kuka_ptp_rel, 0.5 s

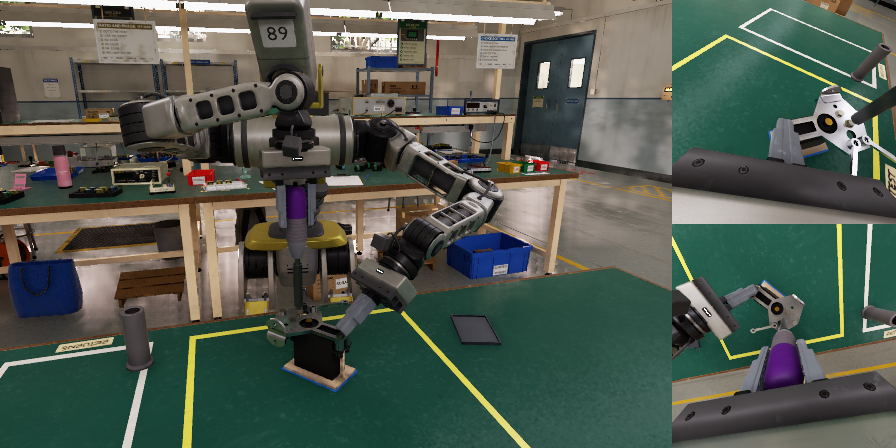R joints 101 12 -83 82 -80 101 61, 447 -6 1034, -1 0 -100, 17 -98 0, 36. L joints 55 44 -68 96 -93 39 -28, 521 70 865, 35 -72 -60, -90 -44 0, 0. Torso joints 374. Base. Camera 1174 -16 1234, -95 10 -28, 11 99 -1

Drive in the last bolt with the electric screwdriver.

R: GRIP(25.9)
